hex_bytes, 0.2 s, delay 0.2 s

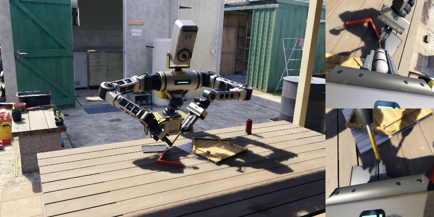R 56 608 1563, 61 75 27, 40 0 -92, 1. L 144 507 1601, -60 75 -27, -58 -18 79, 32. Base. Camera 666, 1 25 97, 100 -3 0

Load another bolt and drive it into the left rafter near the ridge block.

800800800800800800FFF8018058007FF7F684CCC5800800800
